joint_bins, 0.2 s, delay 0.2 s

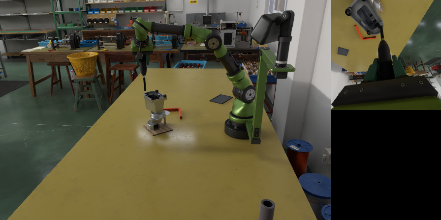R joints -30 30 -29 55 -56 111 41, 494 -6 363, 15 -55 -82, 96 28 -1, 37. Camera 173 1244 648, 16 -91 -39, -99 -16 -4

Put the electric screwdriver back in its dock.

127 126 129 134 130 121 135 0
